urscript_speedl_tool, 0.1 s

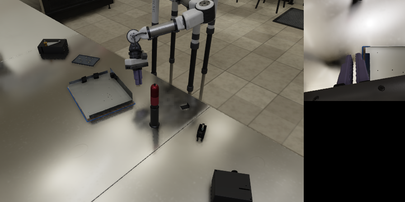R -67 757 1047, 9 90 -43, -72 -24 -65, 7. Base. Camera 856, 0 64 77, 100 0 0

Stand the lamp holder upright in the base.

speedl(in_tool([-0.123, 0.139, -0.018, 0.07, 0.52, 0.35]), a=5)
rq_move(254)
set_base([0.000, 0.000, 0.00])
